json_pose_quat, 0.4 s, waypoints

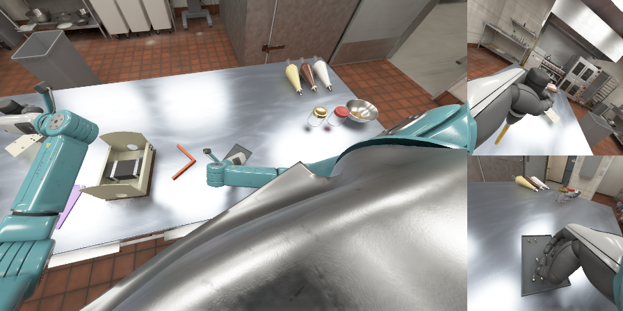R 388 -222 26, 49 -9 -87, -17 -99 0, 2, tips 18 34 107, 18 59 108, 7 43 74. L 695 265 344, 97 6 -24, 5 -100 -6, 0, tips 15 -44 122, 21 -48 125, 5 -41 121. Base. Head -33 60. Camera 101 -36 659, 41 -27 -87, -55 -84 0
{"right": {"position": [0.388, -0.222, 0.026], "rotation": [0.023, 0.962, -0.083, 0.258], "gripper": 0.002, "thumb": [0.018, 0.034, 0.107], "index": [0.018, 0.059, 0.108], "middle": [0.007, 0.043, 0.074]}, "left": {"position": [0.695, 0.265, 0.344], "rotation": [0.040, -0.786, -0.001, -0.617], "gripper": 0.000, "thumb": [0.015, -0.044, 0.122], "index": [0.021, -0.048, 0.125], "middle": [0.005, -0.041, 0.121]}, "base": [0.000, 0.000, 0.000], "head": [-0.581, 1.051]}

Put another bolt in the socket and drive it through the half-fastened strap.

{"right": {"position": [0.397, -0.223, 0.004], "rotation": [0.024, 0.962, -0.089, 0.258], "gripper": 0.003, "index": [0.018, 0.059, 0.107], "middle": [0.006, 0.043, 0.074]}, "left": {"rotation": [0.038, -0.786, -0.004, -0.617], "thumb": [0.028, -0.074, 0.104], "index": [0.017, -0.014, 0.102], "middle": [0.005, -0.035, 0.117]}, "head": [-0.579, 1.050]}
